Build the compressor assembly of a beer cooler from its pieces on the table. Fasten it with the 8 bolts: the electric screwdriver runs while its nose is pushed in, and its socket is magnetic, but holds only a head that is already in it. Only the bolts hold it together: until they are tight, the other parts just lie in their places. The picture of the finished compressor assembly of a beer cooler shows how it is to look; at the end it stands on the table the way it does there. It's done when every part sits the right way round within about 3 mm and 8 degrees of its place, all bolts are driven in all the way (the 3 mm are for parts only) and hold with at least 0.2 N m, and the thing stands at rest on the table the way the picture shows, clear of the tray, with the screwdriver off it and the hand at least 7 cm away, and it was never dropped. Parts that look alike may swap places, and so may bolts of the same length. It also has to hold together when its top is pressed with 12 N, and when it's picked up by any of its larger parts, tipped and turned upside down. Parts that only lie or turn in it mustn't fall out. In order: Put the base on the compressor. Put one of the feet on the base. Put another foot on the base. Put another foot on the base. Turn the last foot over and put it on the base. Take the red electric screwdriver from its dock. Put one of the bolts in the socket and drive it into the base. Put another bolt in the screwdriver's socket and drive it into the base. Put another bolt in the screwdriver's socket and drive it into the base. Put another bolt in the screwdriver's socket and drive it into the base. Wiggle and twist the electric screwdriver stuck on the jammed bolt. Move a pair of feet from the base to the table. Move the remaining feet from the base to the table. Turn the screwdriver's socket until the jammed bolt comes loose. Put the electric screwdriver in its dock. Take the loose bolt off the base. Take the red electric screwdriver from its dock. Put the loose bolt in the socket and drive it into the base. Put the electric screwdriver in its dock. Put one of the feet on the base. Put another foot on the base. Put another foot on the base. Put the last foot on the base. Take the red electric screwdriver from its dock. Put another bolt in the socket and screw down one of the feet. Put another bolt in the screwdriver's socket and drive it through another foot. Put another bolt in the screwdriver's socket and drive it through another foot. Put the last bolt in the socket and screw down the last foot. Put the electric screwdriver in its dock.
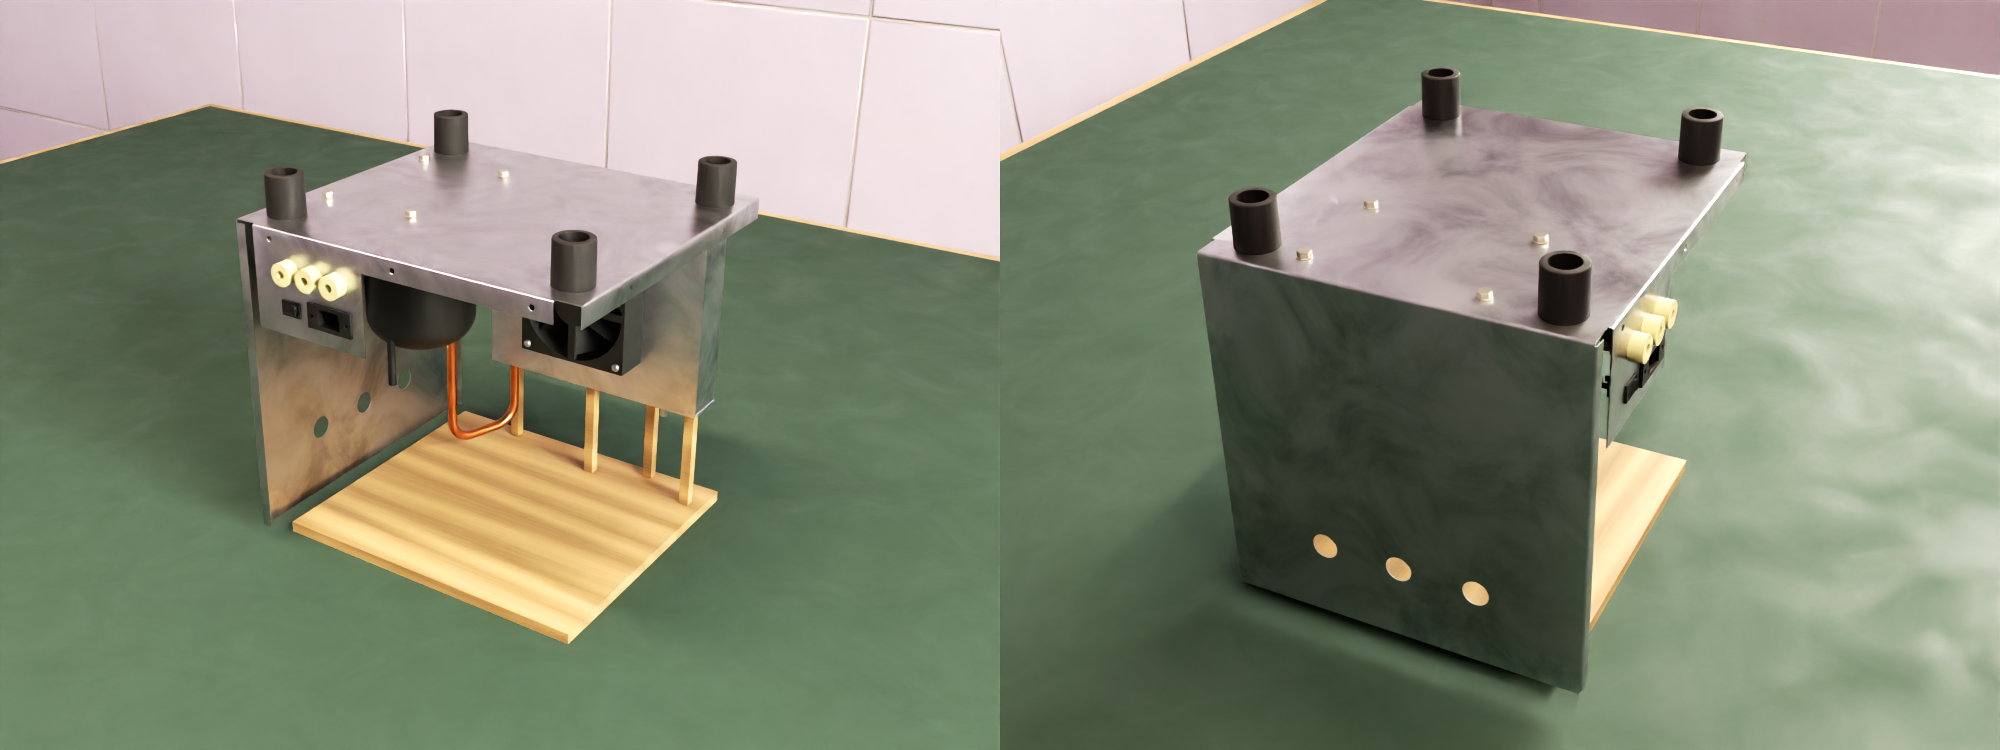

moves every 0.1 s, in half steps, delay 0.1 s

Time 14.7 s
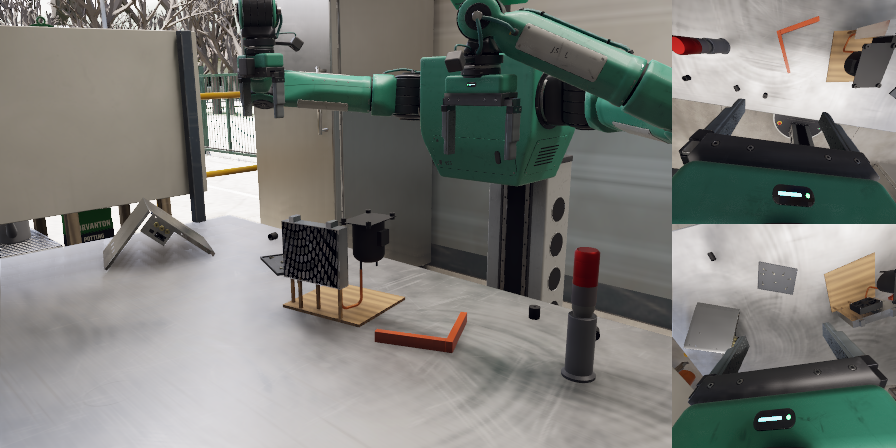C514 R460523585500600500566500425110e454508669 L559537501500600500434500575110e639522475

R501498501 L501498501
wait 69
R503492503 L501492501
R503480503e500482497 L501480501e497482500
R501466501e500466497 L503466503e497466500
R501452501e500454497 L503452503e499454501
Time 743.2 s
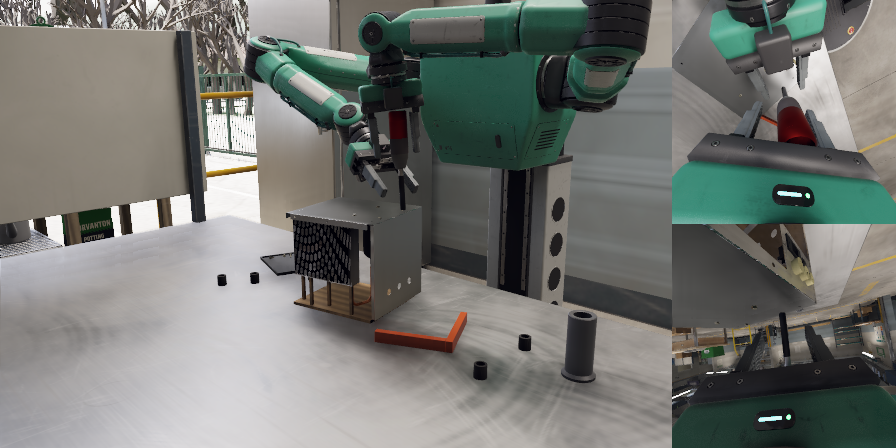C514 R530557533538553424589500545060e458491643 L528539531511599503599489503062e603487483

hold
hold
hold
hold
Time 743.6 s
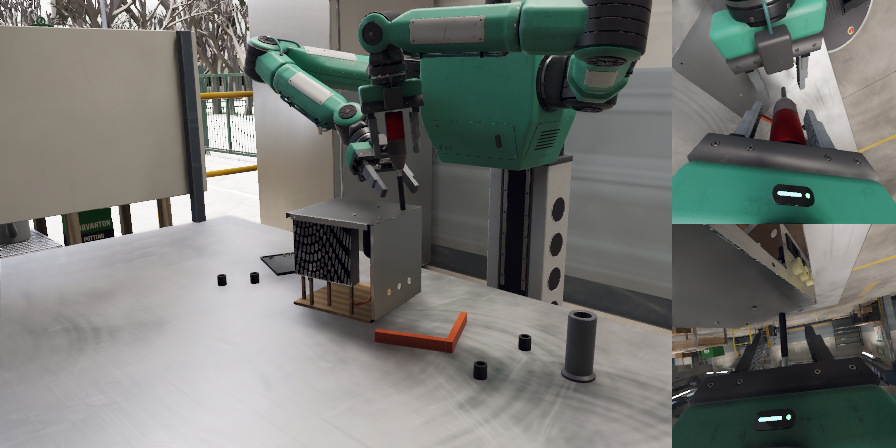C514 R530557533538553424589500545060e458491643 L528539531511599503599489503062e603487483

hold
hold
hold
hold
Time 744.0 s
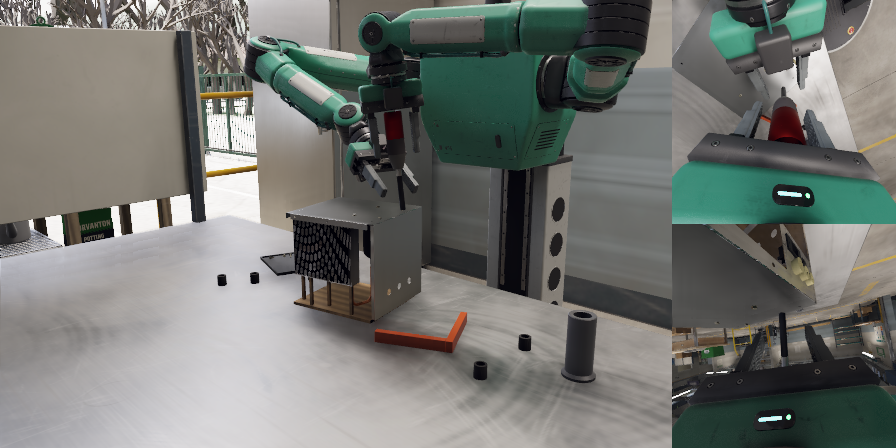C514 R530557533538553424589500545060e458491643 L528539531511599503599489503062e603487483

hold
hold
hold
hold
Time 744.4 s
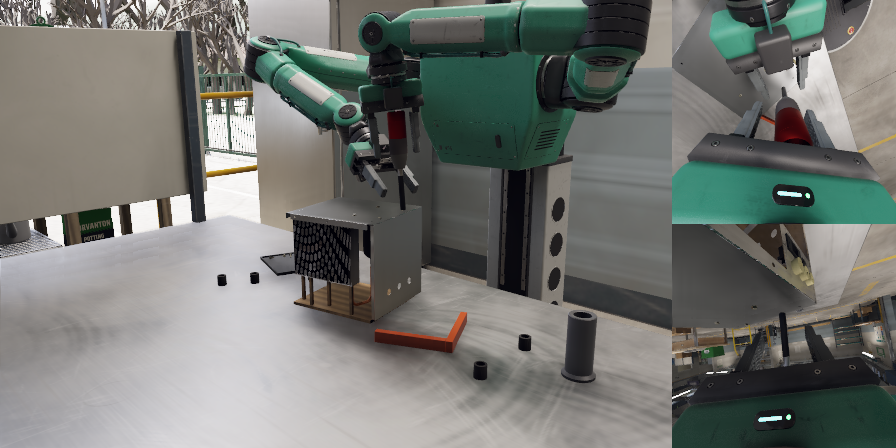C514 R530557533538553424589500545060e458491643 L528539531511599503599489503062e603487483

hold
hold
hold
hold
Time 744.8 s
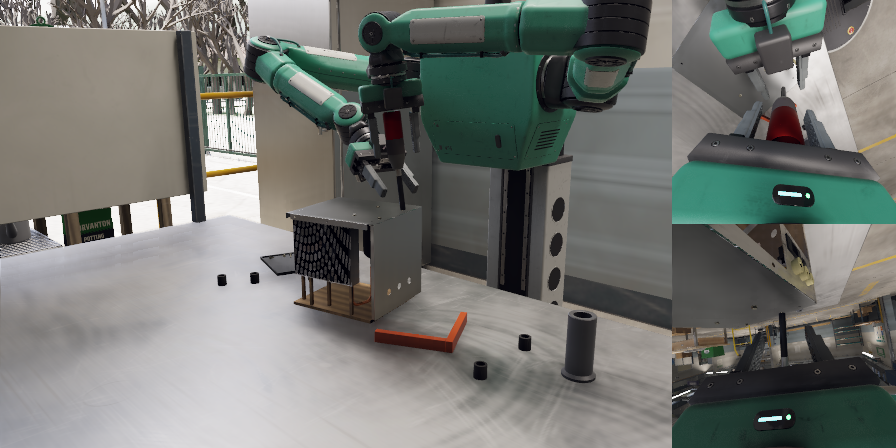C514 R530557533538553424589500545060e458491643 L528539531511599503599489503062e603487483

hold
hold
hold
hold
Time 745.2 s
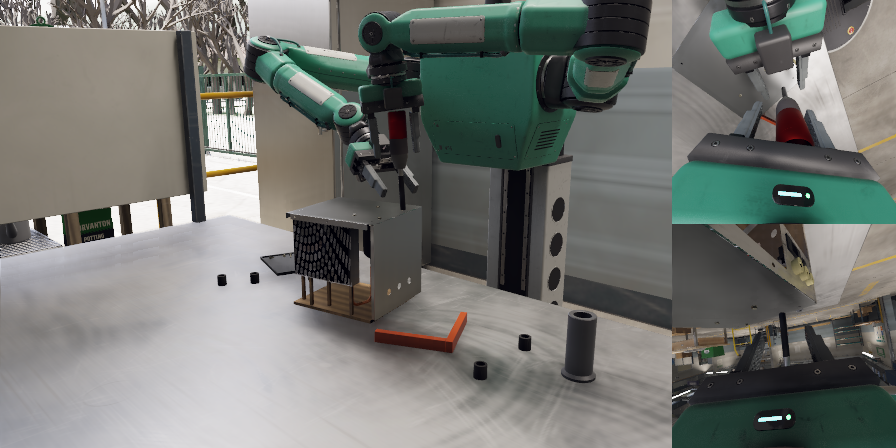C514 R530557533538553424589500545060e458491643 L528539531511599503599489503062e603487483

hold
hold
hold
hold
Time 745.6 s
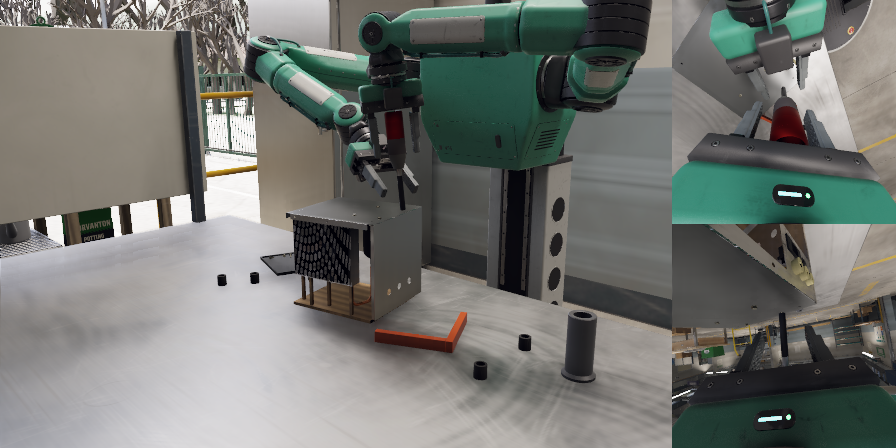C514 R530557533538553424589500545060e458491643 L528539531511599503599489503062e603487483

hold
hold
hold
hold
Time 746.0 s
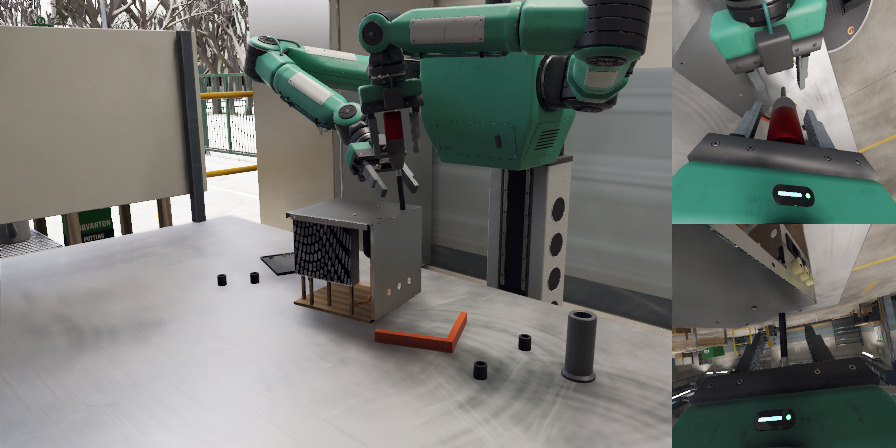C514 R530557533538553424589500545060e458491643 L528539531511599503599489503062e603487483

hold
hold
hold
hold
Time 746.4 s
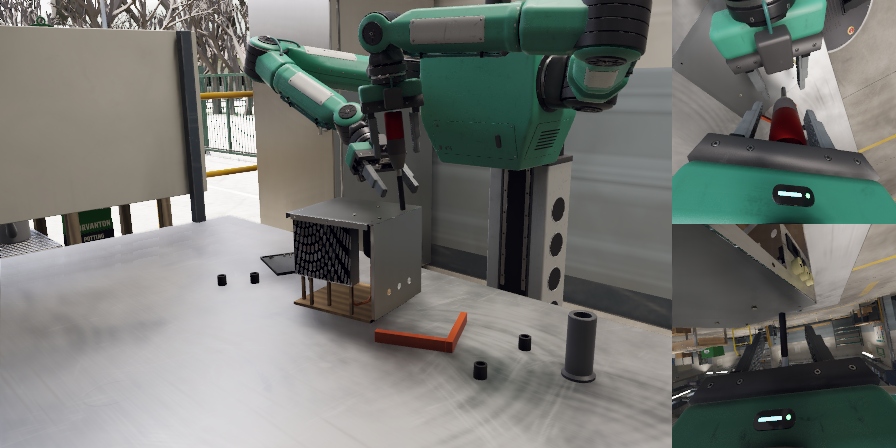C514 R530557533538553424589500545060e458491643 L528539531511599503599489503062e603487483

hold
hold
hold
hold
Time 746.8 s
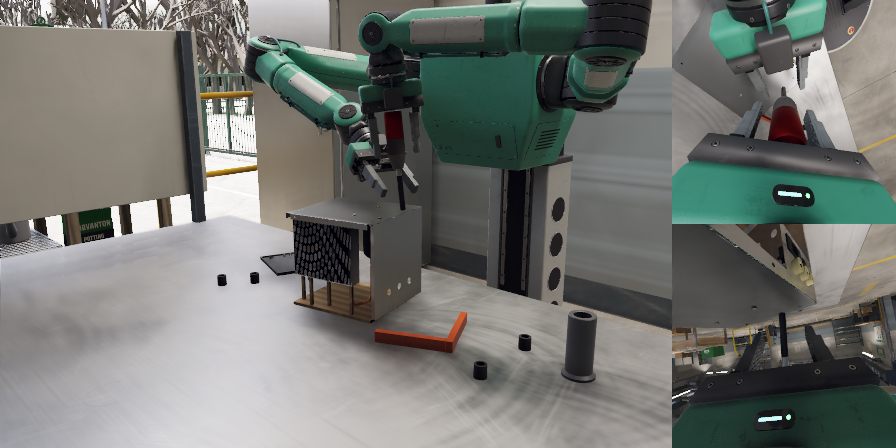C514 R530557533538553424589500545060e458491643 L528539531511599503599489503062e603487483

hold
hold
hold
hold
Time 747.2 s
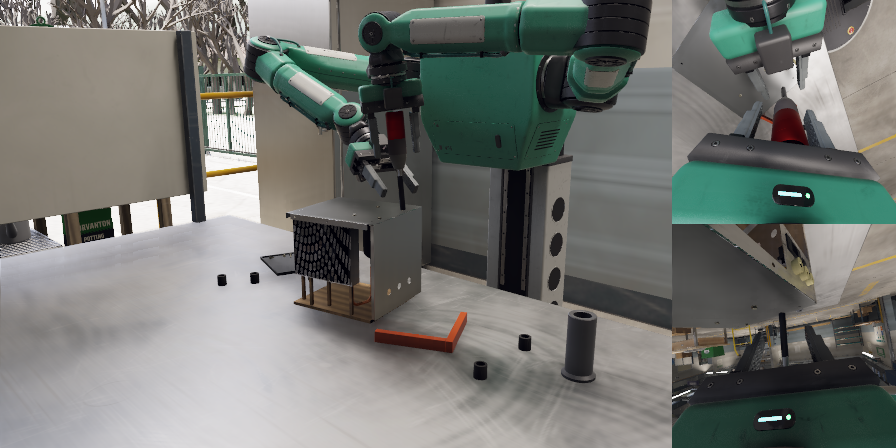C514 R530557533538553424589500545060e458491643 L528539531511599503599489503062e603487483

hold
hold
hold
hold
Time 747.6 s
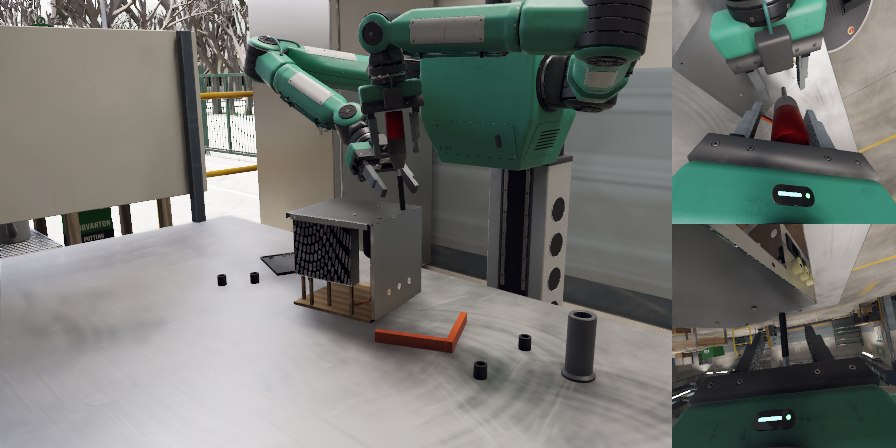C514 R530557533538553424589500545060e458491643 L528539531511599503599489503062e603487483

hold
hold
hold
hold
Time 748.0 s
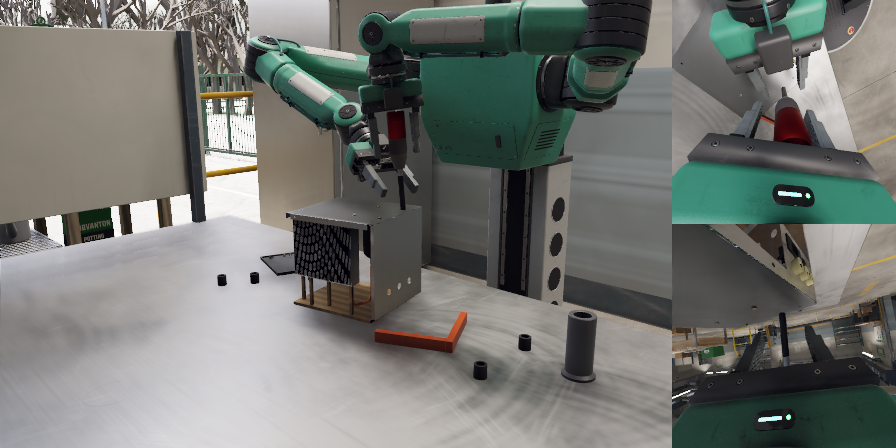C514 R530557533538553424589500545060e458491643 L528539531511599503599489503062e603487483

hold
hold
hold
hold
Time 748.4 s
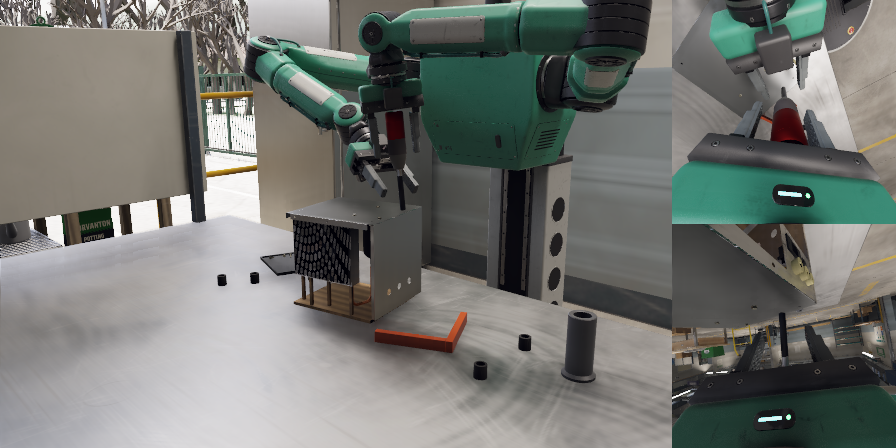C514 R530557533538553424589500545060e458491643 L528539531511599503599489503062e603487483

hold
hold
hold
hold
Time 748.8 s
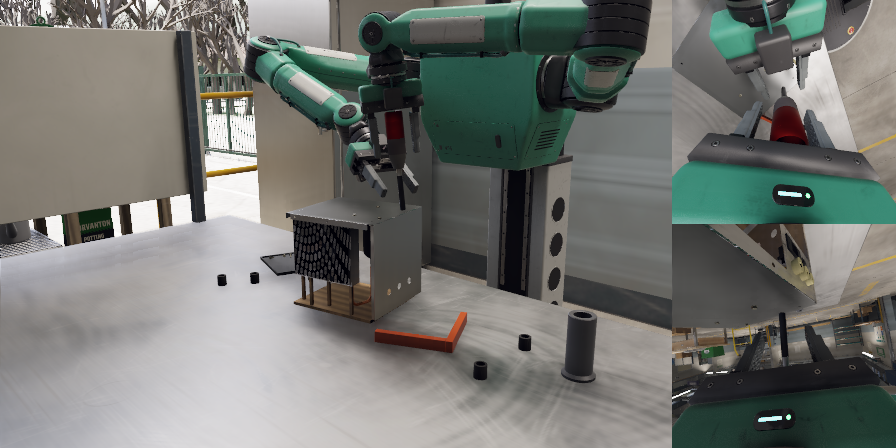C514 R530557533538553424589500545060e458491643 L528539531511599503599489503062e603487483

hold
hold
hold
hold
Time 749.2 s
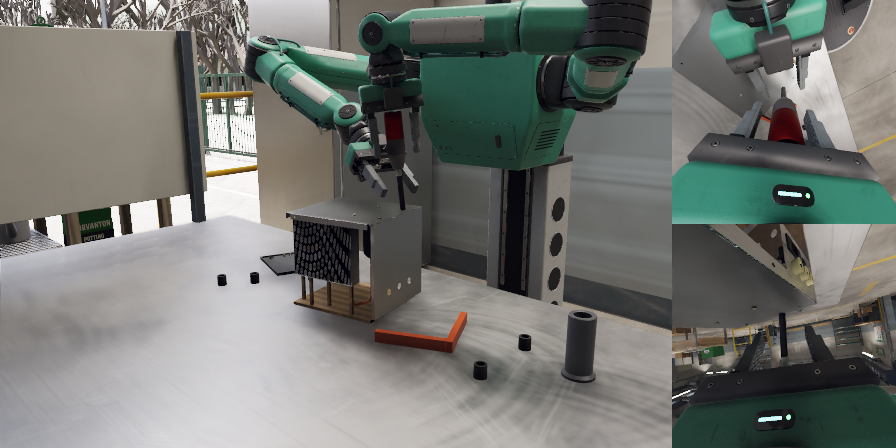C514 R530557533538553424589500545060e458491643 L528539531511599503599489503062e603487483

hold
hold
hold
hold
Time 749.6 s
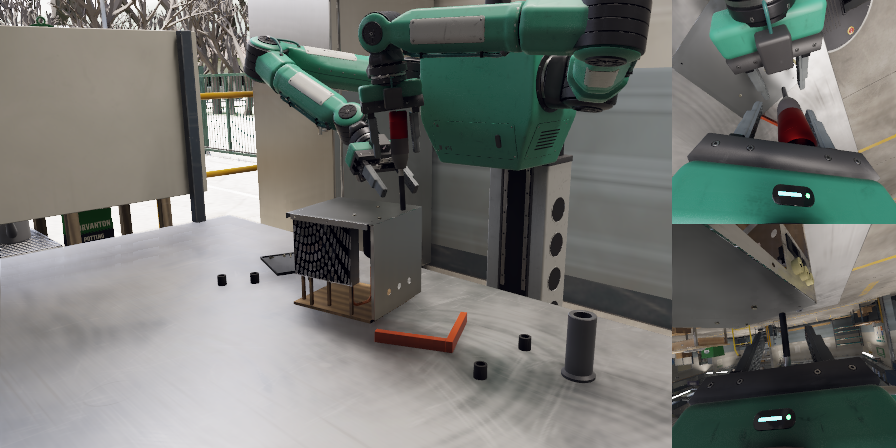C514 R530557533538553424589500545060e458491643 L528539531511599503599489503062e603487483

hold
hold
hold
L503498503499500501500
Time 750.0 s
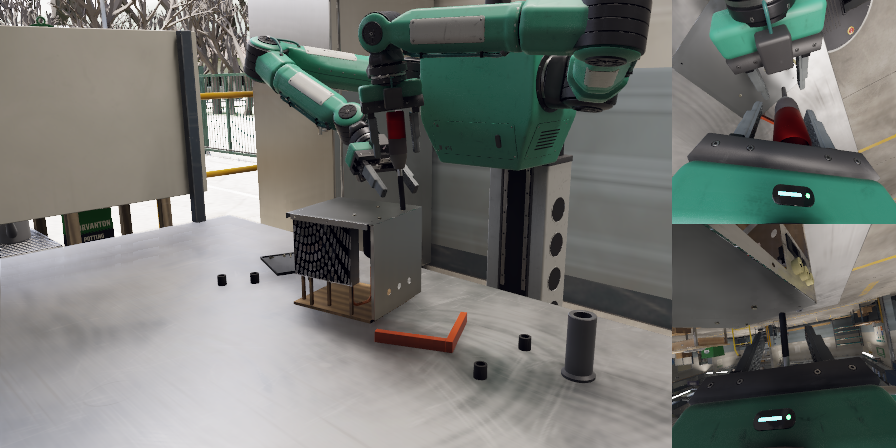C514 R530557533538553424589500545060e458491643 L528539531511599503599489503062e603487483

L503500506494500503500
L503500506494500503500
L501500507494500503500
L503498506
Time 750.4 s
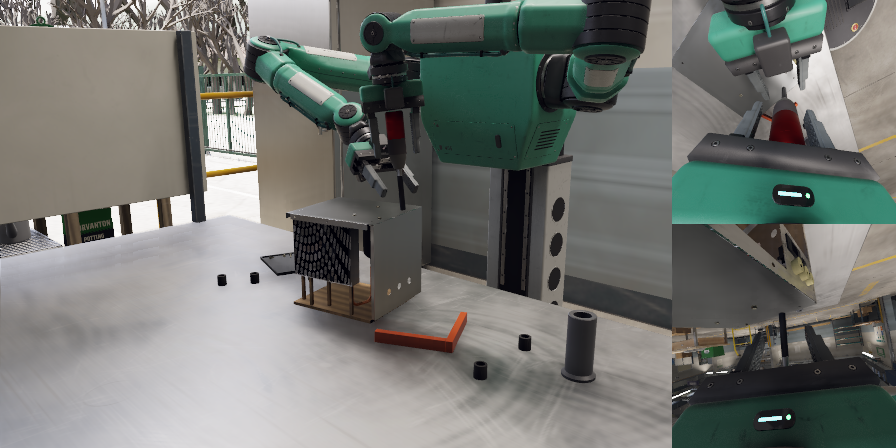C514 R530557533538553424589500545060e458491643 L528539531509600500599491504062e603486484

L503498503499500501500
hold
L501498501500500500460
L501498501500500500460
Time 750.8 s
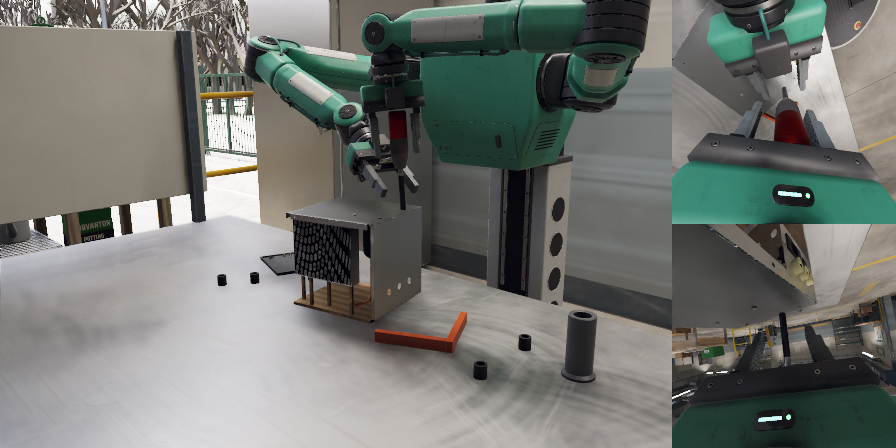C514 R530557533538553424589500545060e458491643 L529539532509600499600491504062e603486484

L501498501500500500460
L501498501499500501460
hold
L501500501500500500500
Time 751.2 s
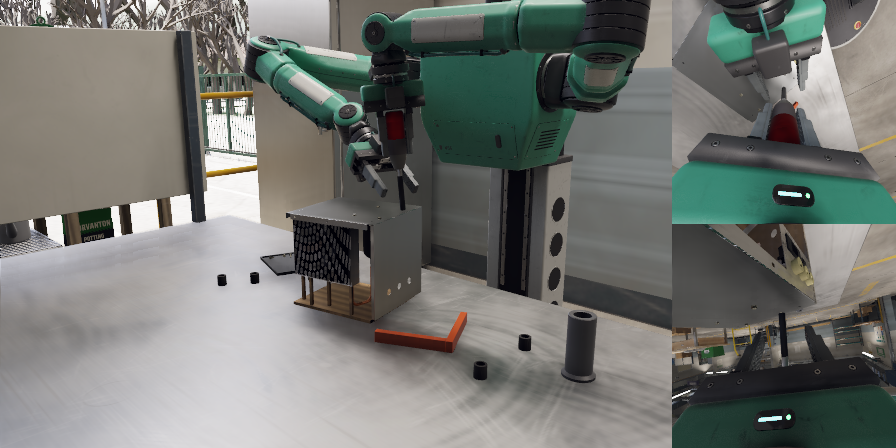C514 R530557533538553424589500545060e458491643 L529539532509600499600491504034e603486484

hold
hold
hold
hold
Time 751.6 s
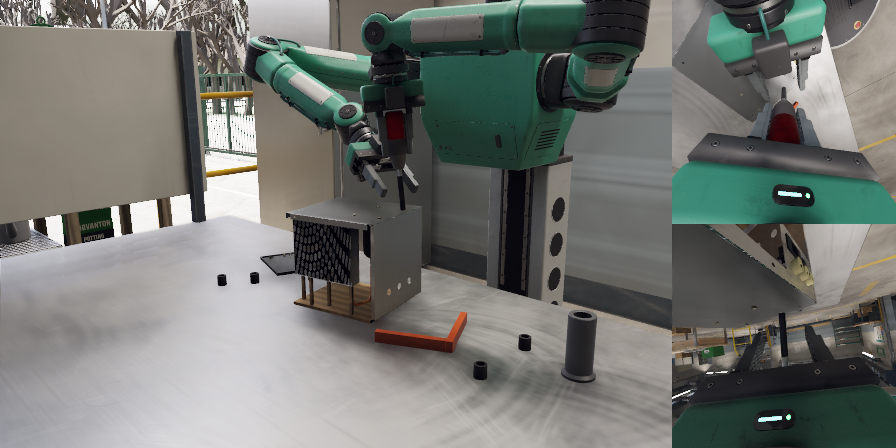C514 R530557533538553424589500545060e458491643 L529539532509600499600491504034e603486484

hold
L501500499503500503500
L502500496507500502500
L503500495508500503500
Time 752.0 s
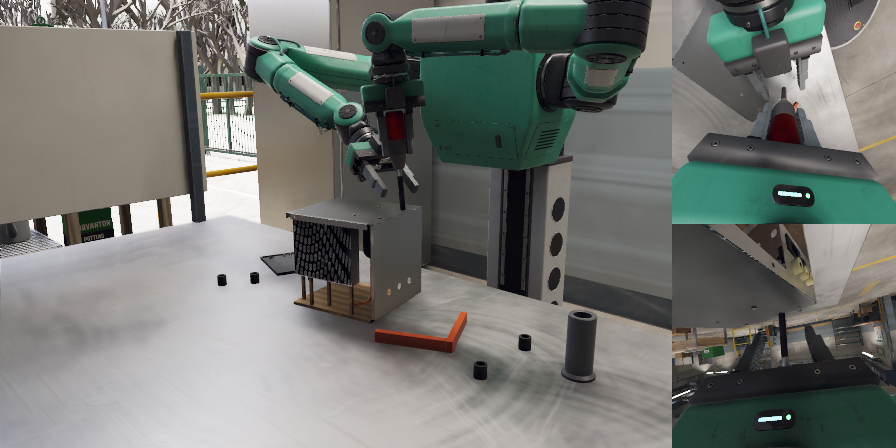C514 R530557533538553424589500545060e458491643 L529539531509600501600491504034e604487483

L502498496508500503500
L502498496508498503500
L502498496508498506500
L503498497508500506500
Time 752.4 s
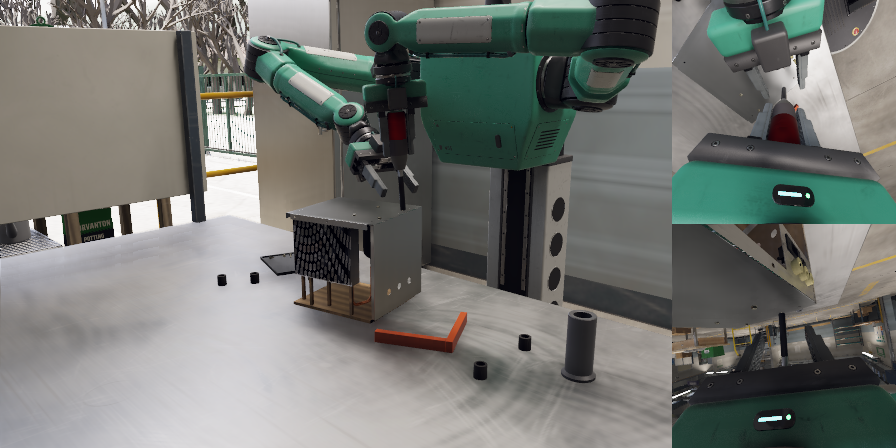C514 R530557533538553424589500545060e458491643 L529539530507600504600493504033e606488482

L503498497508500509500
L504496499508498512500
L506496497508498512500
L504498499506500513500
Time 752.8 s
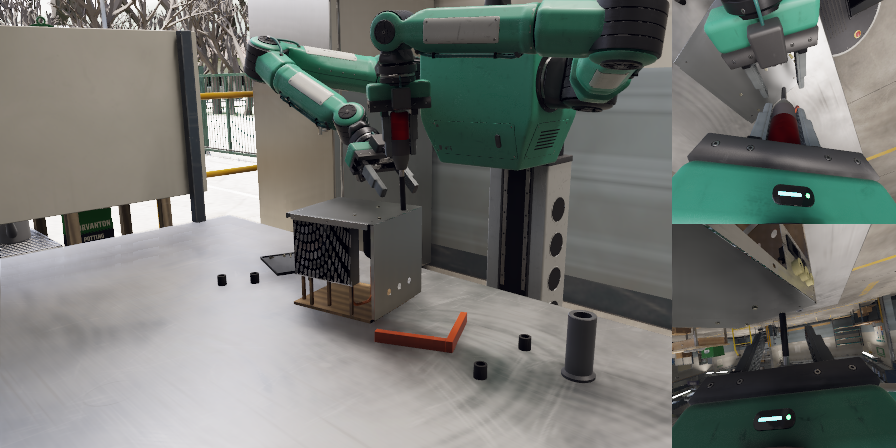C514 R530557533538553424589500545060e458491643 L531539530504600505600496504034e609489481

L504498502506500516500
L503498503505498517500
L503498503503498516500
L500498506503498516500
